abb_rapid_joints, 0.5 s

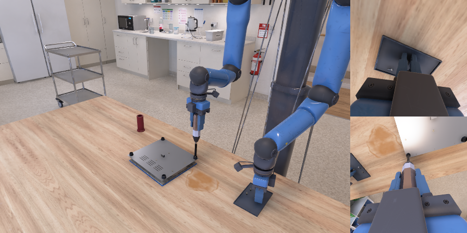R joints -15 -5 112 0 -107 15, 391 -131 207, 0 0 -100, 0 -100 0, 33. L joints -7 -7 79 -3 -74 122, 359 191 16, -3 5 -100, 91 41 0, 10. Torso joints 832. Base. Camera 1034 516 694, -56 -70 -44, -78 63 0
T_ROB_R: MoveAbsJ [-15.2,-4.6,111.8,0.1,-107.2,15.3], vmax, fine, tool0;
T_ROB_R: g_MoveTo 32.9;
T_ROB_L: MoveAbsJ [-6.8,-6.6,78.6,-2.7,-73.7,121.6], vmax, fine, tool0;
T_ROB_L: g_MoveTo 10.2;
Set_torso [832.0];
Set_base [0.0,0.0,0.0];

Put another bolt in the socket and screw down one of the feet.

T_ROB_R: MoveAbsJ [-15.2,-4.4,111.8,0.1,-107.3,15.3], vmax, fine, tool0;
T_ROB_R: g_MoveTo 22.9;
T_ROB_L: MoveAbsJ [-6.9,-6.5,78.3,-2.7,-73.4,121.7], vmax, fine, tool0;
T_ROB_L: g_MoveTo 0.3;
Set_base [0.0,-0.1,0.0];
